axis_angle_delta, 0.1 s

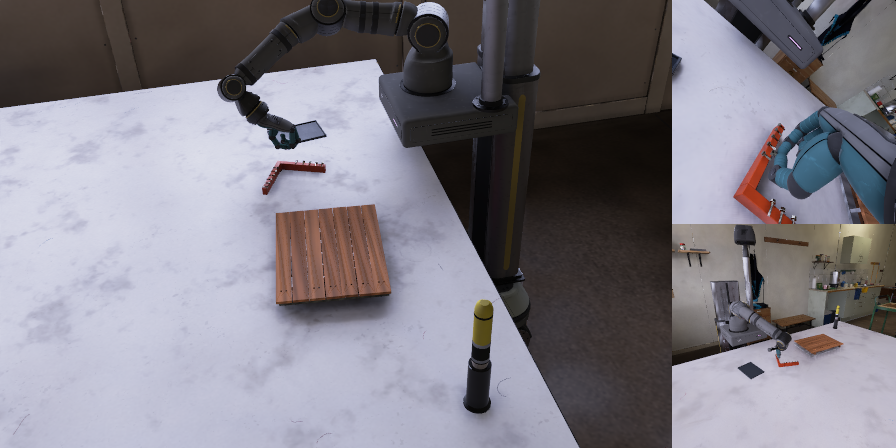R 462 100 816, -10 4 -99, -91 41 10, 0, tips 14 33 90, 16 43 92, 6 38 52. Base. Camera 570 1776 1802, -10 -80 -59, -98 18 -6

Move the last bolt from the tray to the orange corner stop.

position: -0.1 0.0 -0.3; rotation: 0.19 0.60 -0.78 0.2; thumb: 0.1 0.4 -0.2; index: 0.1 -0.4 -0.2; middle: 0.0 0.0 0.0
base: 0.0 0.0 0.0
